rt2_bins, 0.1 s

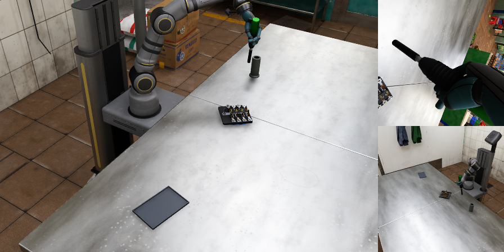R 440 214 252, 21 -72 -65, 80 52 -31, 0, tips 14 51 97, 19 57 103, 4 35 100. Base. Camera 994 -1151 949, -41 68 -61, 85 53 1

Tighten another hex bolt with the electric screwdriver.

0 128 116 128 130 131 115 254 128 128 128 128 128 128 128 128 128 128 128 128
